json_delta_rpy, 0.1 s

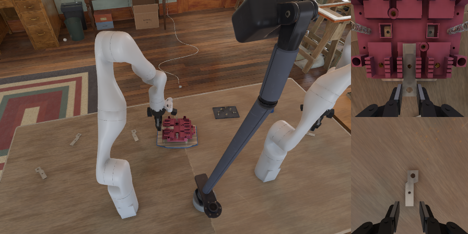R 217 -689 77, -2 -3 -100, 78 -63 0, 34. L 420 110 86, 0 0 -100, -97 24 0, 23. Camera -408 223 989, 68 -17 -71, -25 -97 -1

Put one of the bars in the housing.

{"left": {"grip": 0.41}}
